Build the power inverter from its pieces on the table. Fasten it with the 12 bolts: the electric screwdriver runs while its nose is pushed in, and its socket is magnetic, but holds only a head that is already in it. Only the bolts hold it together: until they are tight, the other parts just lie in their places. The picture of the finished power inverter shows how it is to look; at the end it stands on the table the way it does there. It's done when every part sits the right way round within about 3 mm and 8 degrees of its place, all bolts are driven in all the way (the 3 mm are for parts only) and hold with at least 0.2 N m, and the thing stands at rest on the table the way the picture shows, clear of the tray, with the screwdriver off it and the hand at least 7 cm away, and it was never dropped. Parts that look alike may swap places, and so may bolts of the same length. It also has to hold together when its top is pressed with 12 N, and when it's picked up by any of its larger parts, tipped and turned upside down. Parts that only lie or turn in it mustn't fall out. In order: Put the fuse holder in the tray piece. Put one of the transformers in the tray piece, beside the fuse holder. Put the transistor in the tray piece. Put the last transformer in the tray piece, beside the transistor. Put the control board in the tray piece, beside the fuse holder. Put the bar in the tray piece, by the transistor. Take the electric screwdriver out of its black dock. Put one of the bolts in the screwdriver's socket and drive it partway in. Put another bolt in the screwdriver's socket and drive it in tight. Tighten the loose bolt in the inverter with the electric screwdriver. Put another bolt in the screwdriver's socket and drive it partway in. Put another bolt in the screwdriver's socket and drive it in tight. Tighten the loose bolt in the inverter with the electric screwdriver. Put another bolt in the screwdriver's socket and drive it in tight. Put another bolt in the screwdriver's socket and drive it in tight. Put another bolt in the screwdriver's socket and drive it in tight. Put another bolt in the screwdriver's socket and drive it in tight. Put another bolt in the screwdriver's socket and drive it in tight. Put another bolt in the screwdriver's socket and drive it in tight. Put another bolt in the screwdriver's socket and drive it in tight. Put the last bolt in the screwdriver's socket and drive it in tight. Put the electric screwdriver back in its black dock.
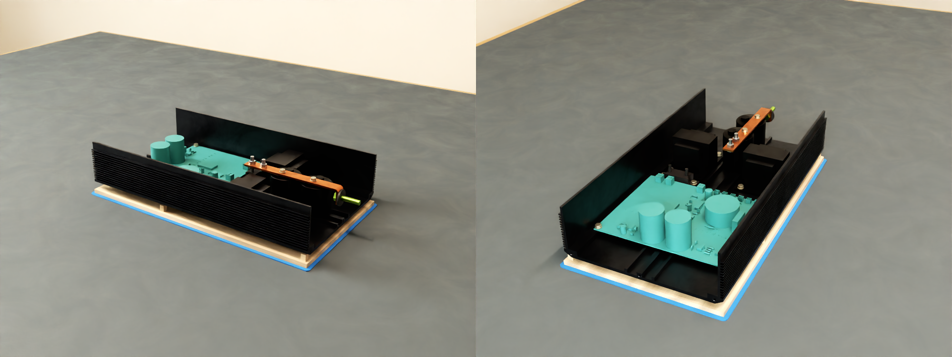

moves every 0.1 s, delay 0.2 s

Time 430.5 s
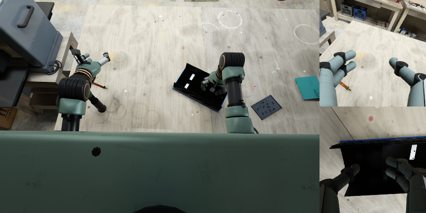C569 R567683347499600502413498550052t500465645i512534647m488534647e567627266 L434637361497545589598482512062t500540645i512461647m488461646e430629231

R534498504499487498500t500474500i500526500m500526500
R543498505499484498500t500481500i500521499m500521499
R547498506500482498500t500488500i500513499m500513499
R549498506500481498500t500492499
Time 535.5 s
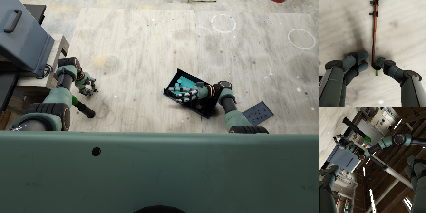C569 R518662331401489488516427434126t500428645i512571646m488571646e569625272 L400707357499600501543500590016t500517646i512484647m488485647e419615286

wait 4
Lt500495500i500505500m500505500
hold
Lt500495500i500505500m500506500
Lt500495500i500505500m500506500
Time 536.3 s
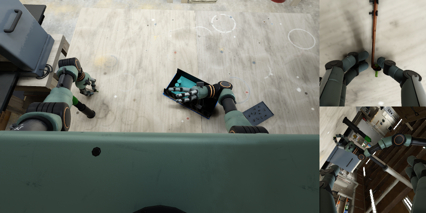C569 R518662331401489488516427434126t500428645i512571646m488571646e569625272 L400707357499600501543500590011t500515646i512486647m488487647e419615286

Lt500495500i500505500m500506500
Lt500495500i500505500m500505500
Lt500499499i500501499m500502499
Lt500496497i500503498m500504497
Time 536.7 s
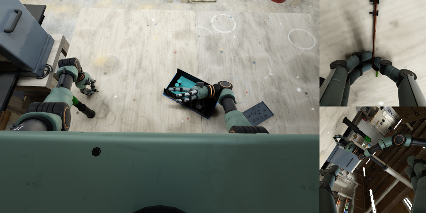C569 R518662331401489488516427434126t500428645i512571646m488571646e569625272 L400707357499600501543500590000t500509646i512492647m488492647e419615286

L500498499t500493496i500505497m500506496
L500493499t500491496i500505498m500506497
L500488499
L500485499
